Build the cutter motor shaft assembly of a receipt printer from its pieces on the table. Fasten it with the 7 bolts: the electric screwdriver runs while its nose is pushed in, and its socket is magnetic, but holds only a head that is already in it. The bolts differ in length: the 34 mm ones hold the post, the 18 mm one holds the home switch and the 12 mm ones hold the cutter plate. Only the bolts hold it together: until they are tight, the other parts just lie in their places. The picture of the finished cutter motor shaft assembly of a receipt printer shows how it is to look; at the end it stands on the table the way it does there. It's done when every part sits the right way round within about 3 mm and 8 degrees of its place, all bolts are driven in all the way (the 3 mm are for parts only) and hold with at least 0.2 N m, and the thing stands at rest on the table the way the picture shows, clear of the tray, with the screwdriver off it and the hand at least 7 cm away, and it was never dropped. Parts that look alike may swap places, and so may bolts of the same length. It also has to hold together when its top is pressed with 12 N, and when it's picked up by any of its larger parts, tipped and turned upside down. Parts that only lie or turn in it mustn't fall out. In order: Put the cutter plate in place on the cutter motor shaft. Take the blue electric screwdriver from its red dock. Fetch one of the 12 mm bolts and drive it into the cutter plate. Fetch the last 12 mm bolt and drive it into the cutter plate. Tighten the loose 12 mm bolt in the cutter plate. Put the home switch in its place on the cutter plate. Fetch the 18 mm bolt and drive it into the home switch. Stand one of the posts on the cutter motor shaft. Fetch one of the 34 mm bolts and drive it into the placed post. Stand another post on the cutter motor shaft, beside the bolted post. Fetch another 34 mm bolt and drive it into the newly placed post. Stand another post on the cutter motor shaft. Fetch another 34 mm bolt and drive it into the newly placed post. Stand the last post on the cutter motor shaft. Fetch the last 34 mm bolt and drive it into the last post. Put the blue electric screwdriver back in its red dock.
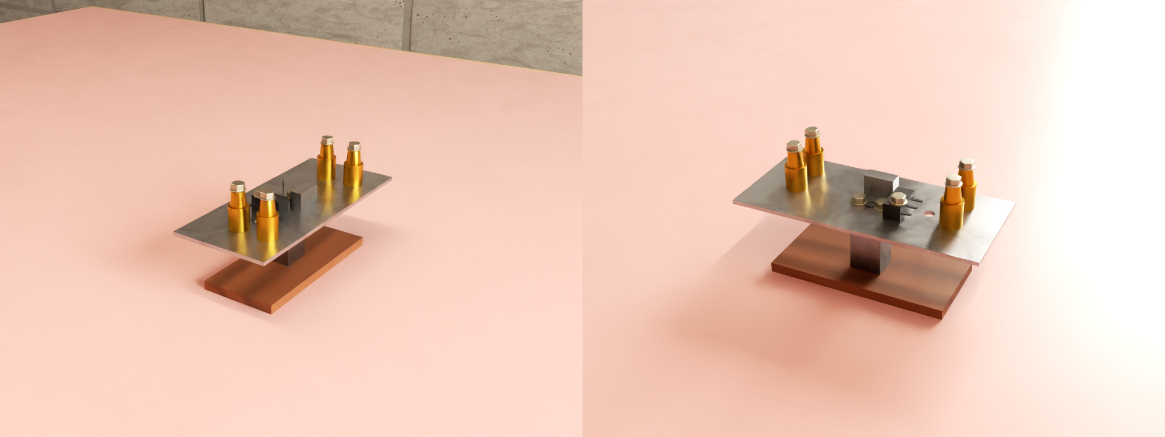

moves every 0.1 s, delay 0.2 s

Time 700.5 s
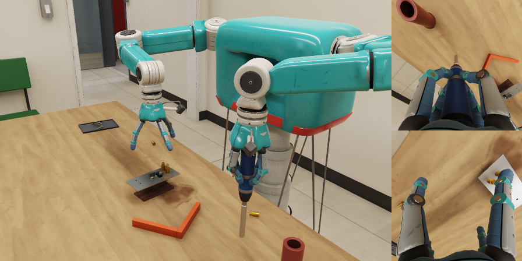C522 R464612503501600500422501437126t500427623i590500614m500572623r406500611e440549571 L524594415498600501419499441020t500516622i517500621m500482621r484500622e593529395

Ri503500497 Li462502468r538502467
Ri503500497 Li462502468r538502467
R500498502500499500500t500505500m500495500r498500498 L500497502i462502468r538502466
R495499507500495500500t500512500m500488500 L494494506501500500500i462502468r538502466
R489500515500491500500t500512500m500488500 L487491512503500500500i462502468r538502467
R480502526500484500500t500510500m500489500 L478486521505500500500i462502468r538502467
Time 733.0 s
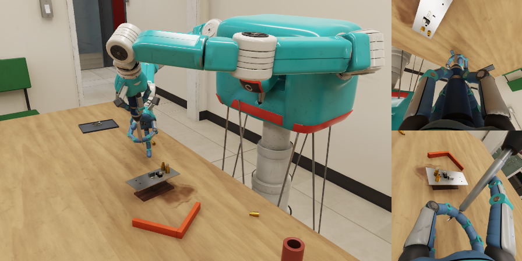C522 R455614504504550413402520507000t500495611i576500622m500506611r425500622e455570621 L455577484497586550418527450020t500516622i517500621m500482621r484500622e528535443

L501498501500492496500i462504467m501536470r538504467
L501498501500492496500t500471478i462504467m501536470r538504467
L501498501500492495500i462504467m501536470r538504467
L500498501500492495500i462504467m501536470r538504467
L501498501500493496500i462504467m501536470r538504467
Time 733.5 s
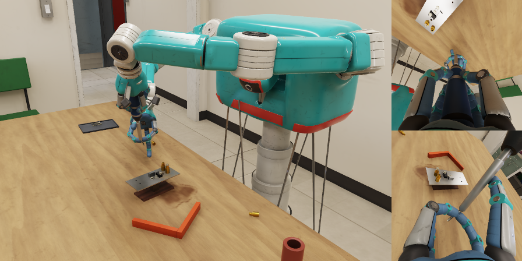C522 R455614504504550413402520507000t500495611i576500622m500506611r425500622e455569621 L455577484497587550428533439020t500516622i517500621m500482621r484500622e528534442

Rm500493495 L502498501500496498500i462504467m501536470r538504467
L502498500i462504467m501536470r538504467
Li462504467m501536470r538504467
L502498501i462504467m501536470r538504467
L503498501i462504467m501536470r538504467
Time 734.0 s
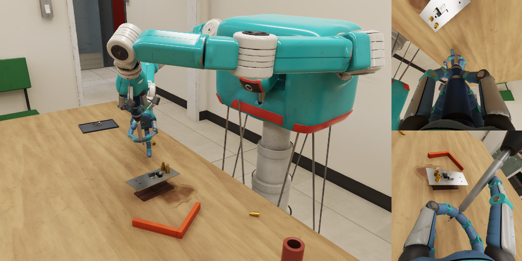C522 R455614504504550413402520507000t500495611i576500622m500506611r425500622e455569621 L455577484497587550436537433020t500516622i517500621m500482621r484500622e528534443

Li462504467m501536470r538504467
Li462504467m501536470r538504467
Li462504467m501536470r538504467
Li462504467m501536470r538504467
Li462504467m501536470r538504467
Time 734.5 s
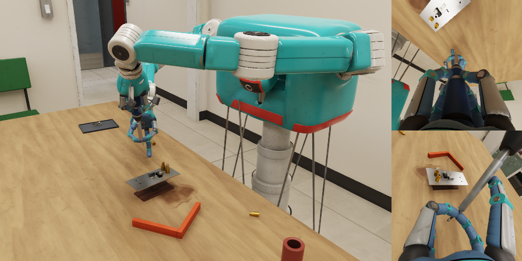C522 R455614504504550413402520507000t500495611i576500622m500506611r425500622e455569621 L456577484497587550435536433020t500516622i517500621m500482621r484500622e528534442

Li462504467m501536470r538504467
Rt500505495m500495496 Li462504467m501536470r538504467
Rt500504496m500496497 Li462504467m501536470r538504467
Ri501500499m500497498r498500499 Li462504467m501536470r538504467
Rt500503497i503500498r496500498 Li462504467m501536470r538504467
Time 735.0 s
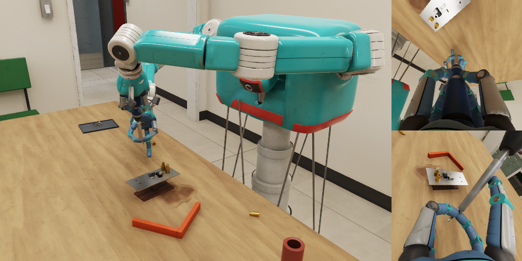C522 R455614504504549413402520507000t500495611i576500622m500506611r425500622e455569621 L456577484497587550435537433020t500516622i517500621m500482621r484500622e528534442

Ri505500497m500498499r494500497 Li462504467m501536470r538504467
Ri506500497r494500497 Li462504467m501536470r538504467
Ri506500497r494500497 Li462504467m501536470r538504467
Rt500502498i505500497r495500497 Li462504467m501536470r538504467
Ri504500498r496500498 Li462504467m501536470r538504467
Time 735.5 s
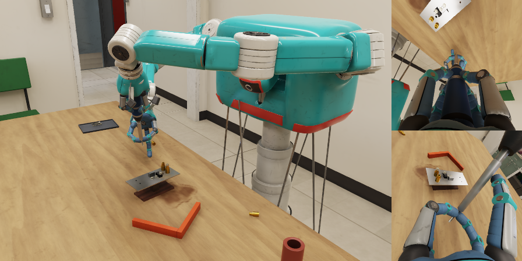C522 R455614504504549413402520507000t500494611i581500619m500507612r419500619e454569621 L456577484497587550435537433020t500516622i517500621m500482621r484500622e528534442

Ri503500498r497500498 Li462504467m501536470r538504467
Ri503500498m500498499r497500498 L501496500i462504467m501536470r538504467
L501494499i462504467m501536470r538504467
Rr498500499 L501492497i462504467m501536470r538504467
L502490495i462504467m501536470r538504467
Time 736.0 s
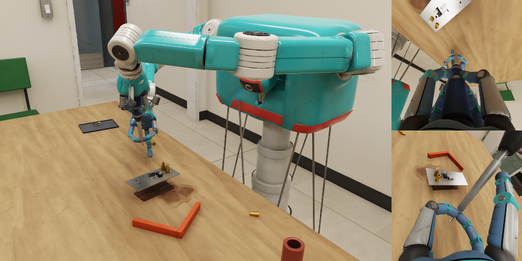C522 R455614504504549413402520507000t500494611i586500616m500507612r414500616e454569621 L456577484497587550435537433020t500516622i517500621m500482621r484500622e528534442

L501488495i462504467m501536470r538504467
Ri501500500 L501487494i462504468m501536470r538504467
L501486494i462504468m501536470r538504467
L501486493i462504467m501536470r538504467
Ri501500499 L501488495i462504467m501536470r538504467
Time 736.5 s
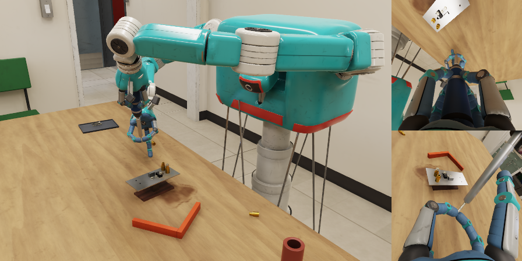C522 R455614504504549413402520507000t500494611i588500615m500507612r412500615e454569621 L456573481497587550435537433020t500516622i517500621m500482621r484500622e529532441

R501499500t500501500i503500498m500497498 L501491497i462504467m501536470r538504467
Li462504467m501536470r538504467
Ri501500499 Li462504467m501536470r538504467
Ri501500499m500497498 L501497500i462504467m501536470r538504467
Li462504467m501536470r538504467
Ri499500501 Li462504467m501536470r538504467
Li462504467m501536470r538504467
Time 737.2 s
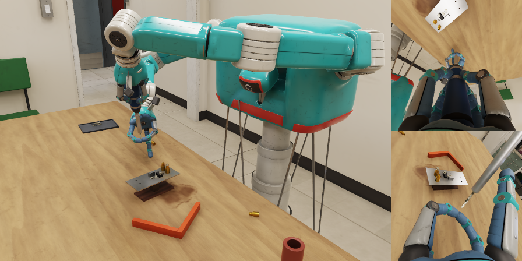C522 R455614504504550413402520507000t500495611i590500614m500506611r412500615e455570621 L456569479497587550435537433020t500516622i517500621m500482621r484500622e529530441

Ri498500501 Li462504467m501536470r538504467
Ri501500499 Li462504467m501536470r538504467
Li462504467m501536470r538504467
Ri499500500 Li462504467m501536470r538504467
Li462504467m501536470r538504467
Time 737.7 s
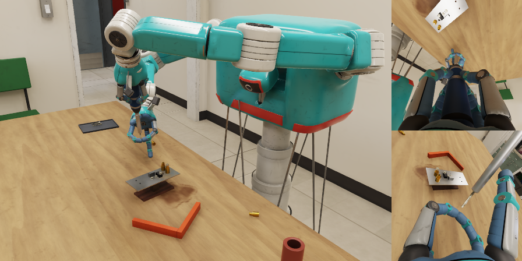C522 R455614504504550413402520507000t500495611i590500614m500506611r412500615e455570621 L456569479497587550435537433020t500516622i517500621m500482621r484500622e529530441

Li462504467m501536470r538504467
Li462504467m501536470r538504467
Li462504467m501536470r538504467
Li462504467m501536470r538504467
Li462504467m501536470r538504467
Li462504467m501536470r538504467
Li462504467m501536470r538504467
Li462504467m501536470r538504467
Li462504467m501536470r538504467
Li462504467m501536470r538504467
Li462504467m501536470r538504467
Li462504467m501536470r538504467
Li462504467m501536470r538504467
Li462504467m501536470r538504467
Li462504467m501536470r538504467
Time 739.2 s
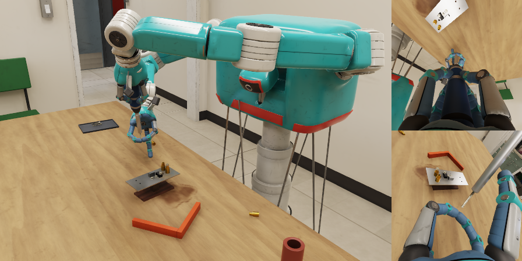C522 R455614504504550413402520507000t500495611i588500615m500506611r412500615e455570621 L456569479497587550435537433020t500516622i517500621m500482621r484500622e529530441

Li462504467m501536470r538504467
Li462504467m501536470r538504467
Li462504467m501536470r538504467
Li462504467m501536470r538504467
Li462504467m501536470r538504467
Li462504467m501536470r538504467
Li462504467m501536470r538504467
Li462504467m501536470r538504467
Li462504467m501536470r538504467
Li462504467m501536470r538504467
Li462504467m501536470r538504467
Li462504467m501536470r538504467
Li462504467m501536470r538504467
Li462504467m501536470r538504467
Li462504467m501536470r538504467
Rt500503498i501500500m500495496r499500499 Li462504467m501536470r538504467
Rt500509493i500500501m500486488r500500499 L503492501499500500500i462504467m501536470r538504467
Rt500515486i497500502m500478477r503500502 L505488502497501501500i462504467m501536470r538504467
Rt500517482i494500504m500475470r505500503 L509488503494502501500i462504467m501536470r538504467
Rt500517483i496500503m500475472 L512492504491504501500i462504467m501536470r538504467
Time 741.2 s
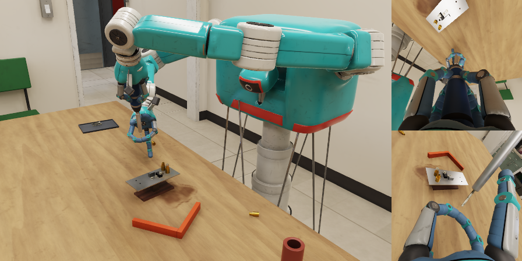C522 R455614504504550413402520507000t500496610i589500614m500505610r413500615e455570621 L457568479498587549435536433020t500516622i517500621m500482621r484500622e529529441

Ri494500503m500475472r506500503 L513495504489504502500i462504467m501536470r538504467
R500498500501500500500t500516484i495500503m500475473r505500503 L513497504489504502500i462504467m501536470r538504467
R497498495505501498500t500506496i499500500m500485489r499500500 L514498505489505501500i462504467m501536470r538504467
R493499489511502495500t500479511i510500493m500516509r492500495 L514499505489505501500i462504467m501536470r538504467
R488501480518503492500t500459514i514500490m500541513r489500493 L514500504488505501500i462504467m501536470r538504467
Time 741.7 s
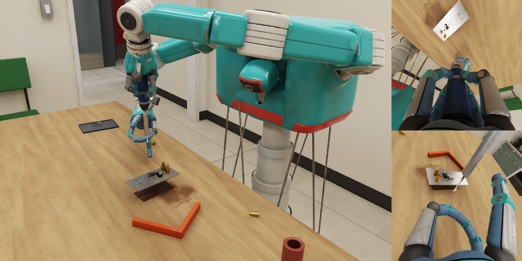C522 R455614504504551414402521507000t500497610i581500619m500504610r419500619e454570621 L463566481498595532430521432020t500516622i517500621m500482621r484500622e531523438

R484502473524504490500t500459512i511500492m500545512r489500492 L514500503488505500500i462504467m501536470r538504467
R481502469529505488500t500470504i508500494r492500494 L514500504489505500500i462504467m501536470r538504467
R480502467532506488500t500486500r494500495 L513501505490505500500i462504467m501536470r538504467
R481503467531507490500 L511501503491504500500i462504468m501536470r538504467
R482504469530507492500 L510500502492503500500i462504468m501536470r538504467
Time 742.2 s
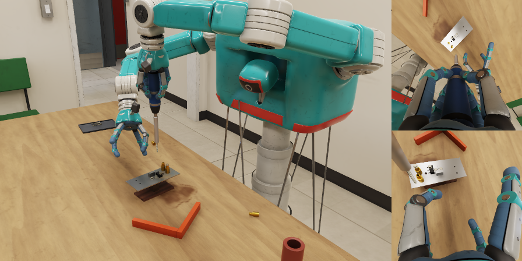C522 R447617491511580441408531525077t500454623i595500610m500545624r407500611e444565598 L470568482499599511423506436020t500516622i517500621m500482621r484500622e532517438

R485505473527507494500 L508500502495502500500i462504468m501536470r538504467
R487505477522506495500 L505501502497502500500i462504467m501536470r538504467
R491506486515504497500 Li462504467m501536470r538504467
R495507494508503499500 Li462504468m501536470r538504467
R497504499 Li462504468m501536470r538504467
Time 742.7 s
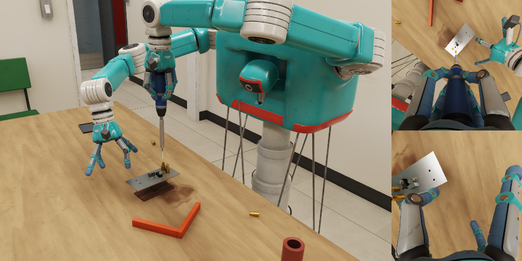C522 R438620477520597484417525549085t500451623i596500609m500549624r404500609e446559558 L474570483499600501420500440020t500516622i517500621m500482621r484500622e533515440

R499501500 Li462504468m501536470r538504467
Li462504468m501536470r538504467
Li462504467m501536470r538504467
Li462504467m501536470r538504467
L501498501499500500500i462504468m501536470r538504467
Li462504468m501536470r538504467
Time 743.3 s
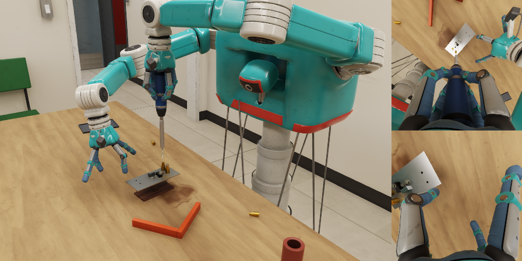C522 R437622476520597488418523552085t500451623i596500609m500549624r404500609e448559551 L473570483499600501420500440020t500516622i517500621m500482621r484500622e533515440

Li462504468m501536470r538504467
Li462504467m501536470r538504467
Li462504467m501536470r538504467
Li462504468m501536470r538504467
Li462504468m501536470r538504467
Li462504468m501536470r538504467
Li462504467m501536470r538504467
Li462504467m501536470r538504467
Li462504468m501536470r538504467
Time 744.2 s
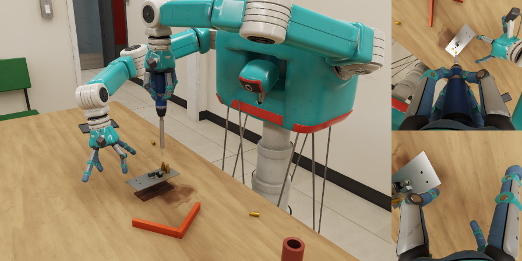C522 R437622476520597488418523552085t500451623i596500609m500549624r404500609e448559551 L473570483499600500420499440020t500516622i517500621m500482621r484500622e532515440

Li462504468m501536470r538504467
Li462504468m501536470r538504467
Li462504467m501536470r538504467
Li462504467m501536470r538504467
Li462504468m501536470r538504467
Li462504468m501536470r538504467
Li462504468m501536470r538504467
Li462504467m501536470r538504467
Li462504467m501536470r538504467
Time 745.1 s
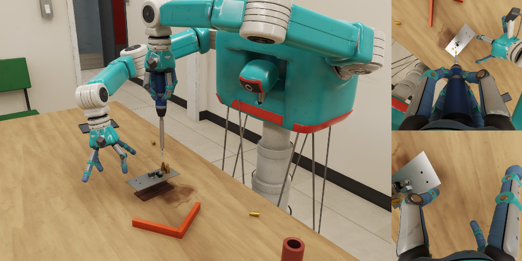C522 R437622476520597488418523552085t500451623i596500609m500549624r404500609e448559551 L473570483499600500420499440020t500516622i517500621m500482621r484500622e532515440

Li462504468m501536470r538504467
Li462504468m501536470r538504467
Li462504468m501536470r538504467
Li462504467m501536470r538504467
Li462504467m501536470r538504467
Li462504468m501536470r538504467
Li462504468m501536470r538504467
Li462504468m501536470r538504467
Li462504467m501536470r538504467
Li462504467m501536470r538504467
Li462504468m501536470r538504467
Li462504468m501536470r538504467
Li462504468m501536470r538504467
Li462504467m501536470r538504467
Li462504467m501536470r538504467
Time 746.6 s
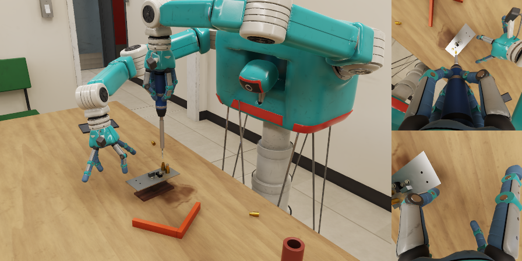C522 R437622476520597488418523552085t500451623i596500609m500549624r404500609e448559551 L473570483499600500420499440020t500516622i517500621m500482621r484500622e532515440

Li462504468m501536470r538504467
Li462504468m501536470r538504467
Li462504468m501536470r538504467
Li462504467m501536470r538504467
Li462504467m501536470r538504467
Li462504468m501536470r538504467
Li462504468m501536470r538504467
Li462504468m501536470r538504467
Li462504468m501536470r538504467
Li462504468m501536470r538504467
Li462504468m501536470r538504467
Li462504468m501536470r538504467
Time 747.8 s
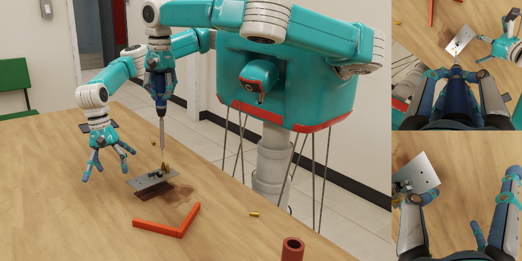C522 R437622476520597488418523552085t500451623i596500609m500549624r404500609e448559551 L473570483499600500420499440020t500516622i517500621m500482621r484500622e532515440

Li462504468m501536470r538504467
Li462504468m501536470r538504467
Li462504468m501536470r538504467
Li462504468m501536470r538504467
Li462504468m501536470r538504467
Li462504468m501536470r538504467
Li462504468m501536470r538504467
Li462504468m501536470r538504467
Li462504468m501536470r538504467
Li462504468m501536470r538504467
Li462504468m501536470r538504467
Li462504468m501536470r538504467
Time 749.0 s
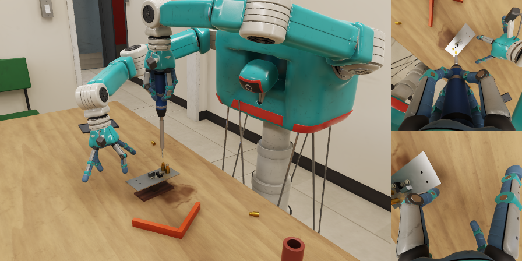C522 R437622476520597488418523552085t500451623i596500609m500549624r404500609e448559551 L473570483499600500420499440020t500516622i517500621m500482621r484500622e532515440

Li462504468m501536470r538504467
Li462504468m501536470r538504467
Li462504468m501536470r538504467
Li462504468m501536470r538504467
Li462504468m501536470r538504467
Li462504468m501536470r538504467
Li462504468m501536470r538504467
Li462504468m501536470r538504467
Li462504468m501536470r538504467
R501500501 Li462504468m501536470r538504467
R502502501 L502499501i462504468m501536470r538504467
R502504500 L502500501i462504468m501536470r538504467
R502505500 L501500500i462504468m501536470r538504467
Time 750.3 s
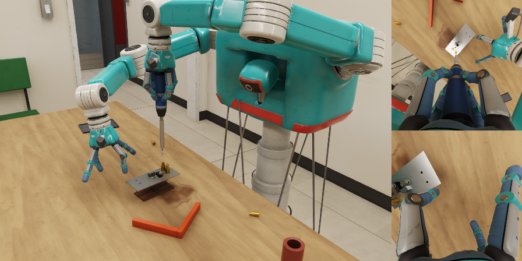C522 R437623476520597488418523552085t500451623i596500609m500549624r404500609e448559551 L473570483499600500420499440020t500516622i517500621m500482621r484500622e532515440

R501505501 L501500500i462504468m501536470r538504467
R501504501 L501500501i462504468m501536470r538504467
R501504500 L501500501i462504468m501536470r538504467
R502504500 L501501501i462504468m501536470r538504467
R501504500 L501501501i462504468m501536470r538504467
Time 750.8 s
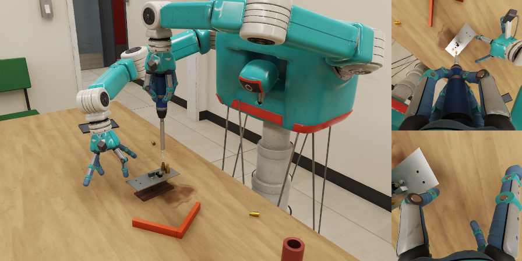C522 R438626477520597488418523552085t500451623i596500609m500549624r404500609e449561551 L474571483499600500420499440020t500516622i517500621m500482621r484500622e532515440

R501504500 L501501501i462504468m501536470r538504467
R501504501 L501500501i462504468m501536470r538504467
L502500501i462504468m501536470r538504467
L501500501i462504468m501536470r538504467
L501500500i462504468m501536470r538504467
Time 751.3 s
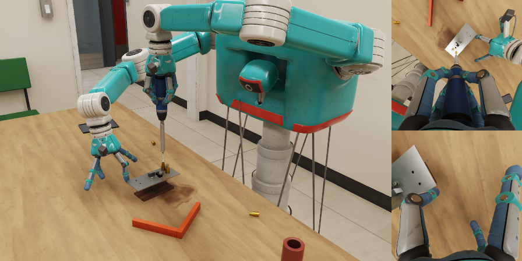C522 R438629476520597488418523552085t500451623i596500609m500549624r404500609e450563550 L474573483499600500420499440020t500516622i517500621m500482621r484500622e532516440

L501500500i462504468m501536470r538504467
L501501500i462504467m501536470r538504467
L501498501i462504467m501536470r538504467
Li462504468m501536470r538504467
Li462504468m501536470r538504467
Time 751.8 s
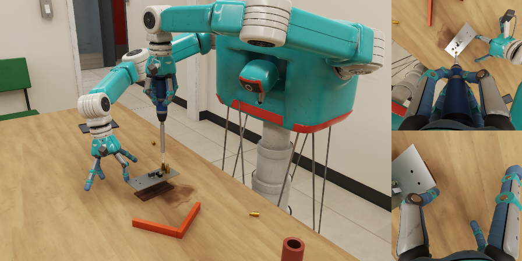C522 R438629476520597488418523552085t500451623i596500609m500549624r404500609e450563550 L474573483499600500420499440020t500516622i517500621m500482621r484500622e532516439

Li462504468m501536470r538504467
Li462504468m501536470r538504467
Li462504468m501536470r538504467
Li462504467m501536470r538504467
Li462504467m501536470r538504467
Li462504468m501536470r538504467
Li462504468m501536470r538504467
Li462504468m501536470r538504467
Li462504467m501536470r538504467
L501496500i462504467m501536470r538504467
L501495500i462504468m501536470r538504467
Li462504468m501536470r538504467
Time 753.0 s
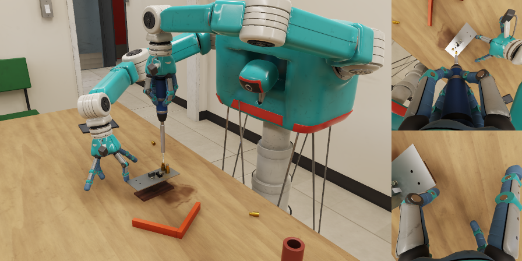C522 R438629476520597488418523552085t500451623i596500609m500549624r404500609e450563550 L474573483499600500420499440020t500516622i517500621m500482621r484500622e532516440

Li462504468m501536470r538504467
Li462504468m501536470r538504467
L500499500i462504468m501536470r538504467
L500500501i462504468m501536470r538504467
L501500501i462504468m501536470r538504467
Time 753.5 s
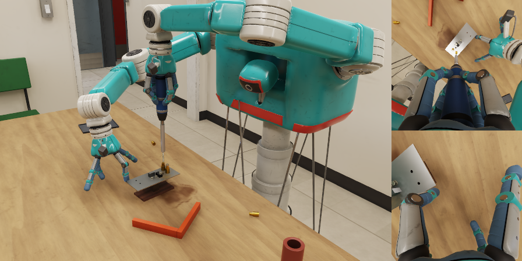C522 R438629476520597488418523552085t500451623i596500609m500549624r404500609e450563550 L474573483499600500420499440020t500516622i517500621m500482621r484500622e532516439

L501500501i462504468m501536470r538504467
L501501500i462504468m501536470r538504467
L501503501i462504468m501536470r538504467
L501503501i462504468m501536470r538504467
L501503501i462504468m501536470r538504467
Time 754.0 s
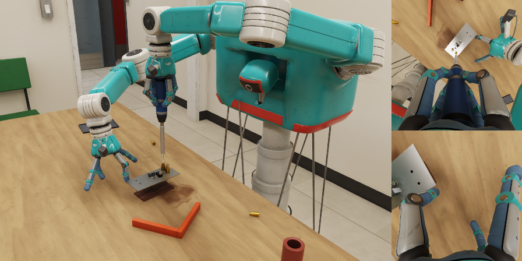C522 R438629476520597488418523552085t500451623i596500609m500549624r404500609e450563550 L474574483499600500420499440020t500516622i517500621m500482621r484500622e532517439

L501503501i462504468m501536470r538504467
L501503500i462504468m501536470r538504467
L501503500i462504468m501536470r538504467
L501503500i462504468m501536470r538504467
L501502501i462504468m501536470r538504467
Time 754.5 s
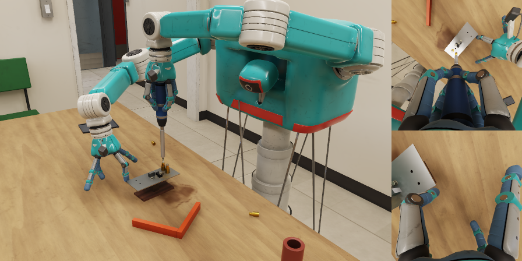C522 R438629476520597488418523552085t500451623i596500609m500549624r404500609e450563550 L474577483499600500420499440020t500516622i517500621m500482621r484500622e532518439

L501501501i462504468m501536470r538504467
L501500500i462504467m501536469r538504467
L502499500i462504467m501536469r538504467
L502499500i462504468m501536470r538504467
L501499500i462504468m501536470r538504467
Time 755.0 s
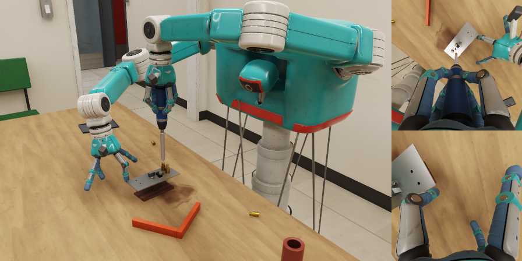C522 R438629476520597488418523552085t500451623i596500609m500549624r404500609e450563550 L474579483499600500420499440020t500516622i517500621m500482621r484500622e532519439

L500500501i462504468m501536470r538504467
Li462504467m501536469r538504467
L501500501i462504467m501536469r538504467
L501498501i462504467m501536469r538504466
Li462504468m501536470r538504467
Li462504468m501536470r538504467
Li462504468m501536470r538504467
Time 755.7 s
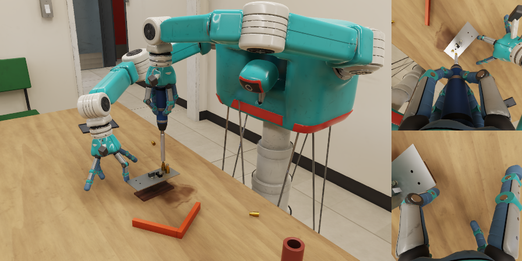C522 R438629476520597488418523552085t500451623i596500609m500549624r404500609e450563550 L474580483499600500420499440020t500516622i517500621m500482621r484500622e532520439

Li462504468m501536470r538504467
Li462504468m501536470r538504467
Li462504468m501536470r538504467
Li462504468m501536470r538504467
Li462504468m501536470r538504467
Li462504468m501536470r538504467
Li462504468m501536470r538504467
Li462504468m501536470r538504467
Li462504468m501536470r538504467
L501500500i462504468m501536470r538504467
L501502500i462504468m501536470r538504467
L501503500i462504468m501536470r538504467
L501503501i462504468m501536470r538504467
L501503501i462504468m501536470r538504467
L501504501t500471479i462504468m501536470r538504467
Li462504468m501536470r538504467
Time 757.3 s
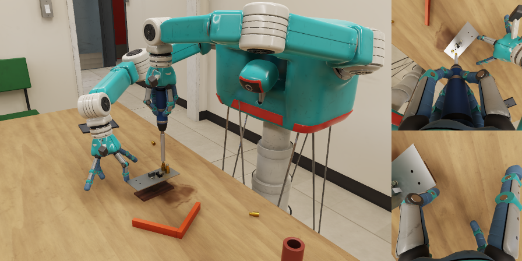C522 R438629476520597488418523552085t500451623i596500609m500549624r404500609e450563550 L474581483499600500420499440020t500515622i517500621m500482621r484500622e531520439

L501503500i462504468m501536470r538504467
L501504500i462504468m501536470r538504467
Li462504468m501536470r538504467
Li462504468m501536470r538504467
Li462504468m501536470r538504467
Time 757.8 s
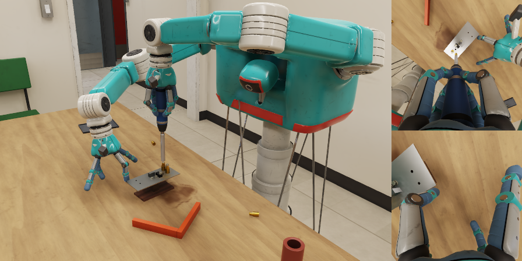C522 R438629476520597488418523552085t500451623i596500609m500549624r404500609e450563550 L474581483499600500420499440020t500515622i517500621m500482621r484500622e531520439

L501504501i462504468m501536470r538504467
Li462504468m501536470r538504467
Li462504468m501536470r538504467
Li462504468m501536470r538504467
L501503500i462504468m501536470r538504467
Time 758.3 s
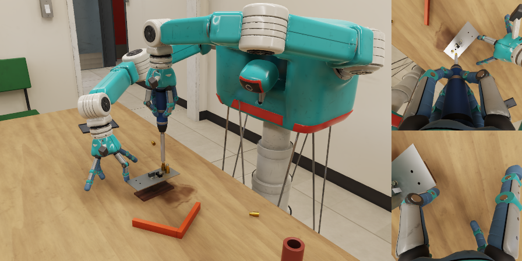C522 R438629476520597488418523552085t500451623i596500609m500549624r404500609e450563550 L474581483499600500420499440020t500516622i517500621m500482621r484500622e531521439

Li462504468m501536470r538504467
Li462504468m501536470r538504467
Li462504468m501536470r538504467
L501506500i462504468m501536470r538504467
L501508500i462504468m501536470r538504467
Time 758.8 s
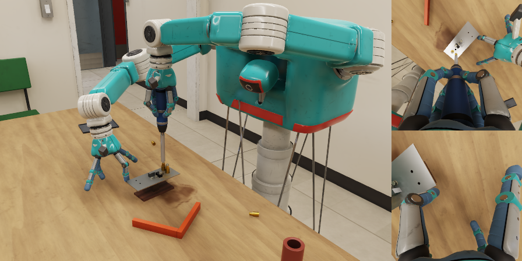C522 R438629476520597488418523552085t500451623i596500609m500549624r404500609e450563550 L474582483499600500420499440020t500515622i517500621m500482621r484500622e531521439

L501510500i462504468m501536470r538504467
L501512500t500472479i462504468m501536470r538504467
L501514500m500538469r538500466
L501514500
L501515500
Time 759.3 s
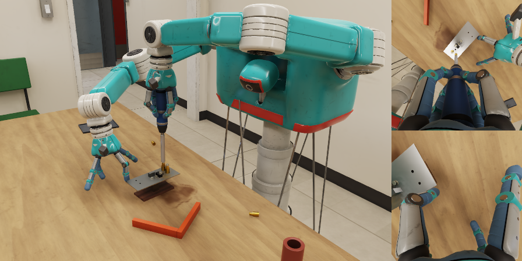C522 R438629477520597487418523552085t500451623i596500609m500549624r404500609e450563550 L474582483498600500420499440020t500515622i518500621m500482621r484500622e531521439

hold
hold
hold
L501515500
hold
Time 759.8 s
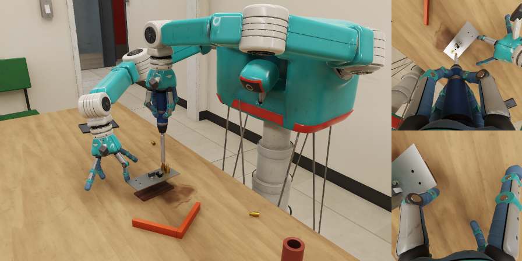C522 R438629477520597487418523552085t500451623i596500609m500549624r404500609e450563550 L474582483498600500420499440020t500515621i518500621m500482621r484500622e531521439

L501515499
hold
hold
L501515500
hold
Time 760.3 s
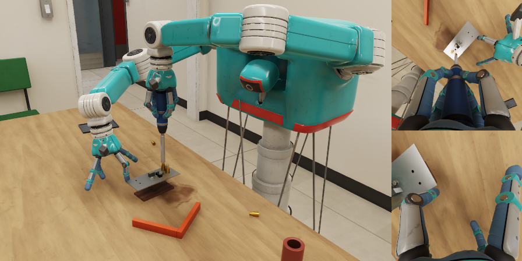C522 R438629477520597487418523552085t500451623i596500609m500549624r404500609e450563550 L474583483498600500420499440020t500515621i518500621m500482621r484500622e531521439

L501515500
hold
L501515499
hold
L501515499
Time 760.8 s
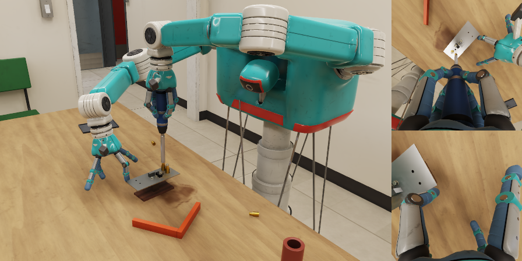C522 R438629477520597487418523552085t500451623i596500609m500549624r404500609e450563550 L474583483498600500420499440020t500515621i518500621m500482621r484500622e531521439

hold
hold
L501516500
Rt500499500
L501515500
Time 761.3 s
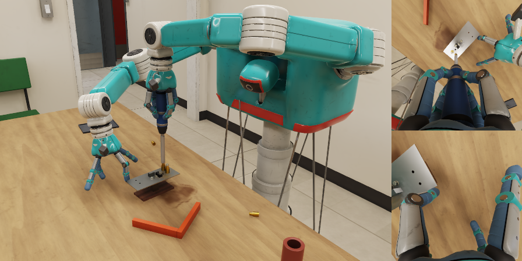C522 R438629477520597488418523552085t500451623i596500609m500549624r404500609e450563550 L474583483498600500420499440020t500516622i518500621m500482621r484500622e531521439

hold
Rt500498500
hold
hold
hold
